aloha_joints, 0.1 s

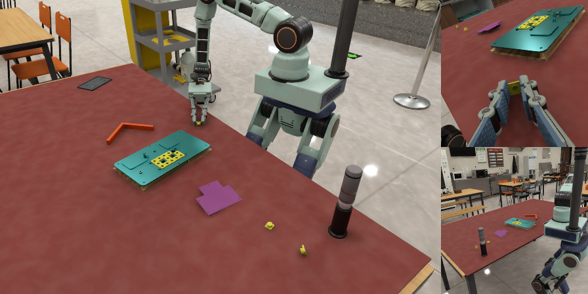R joints 85 66 -2 107 53 75 5, 261 -249 20, 72 61 -34, 64 -77 0, 18. Torso joints 329. Base. Camera 1086 568 671, -63 -54 -56, -65 76 -1
[1.476, 1.156, -0.030, 1.866, 0.933, 1.318, 0.087, 0.13, 0.329, 0.000, 0.000, 0.000]

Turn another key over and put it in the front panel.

[1.474, 1.123, -0.031, 1.885, 0.931, 1.326, 0.097, 0.09, 0.329, 0.000, 0.000, 0.000]
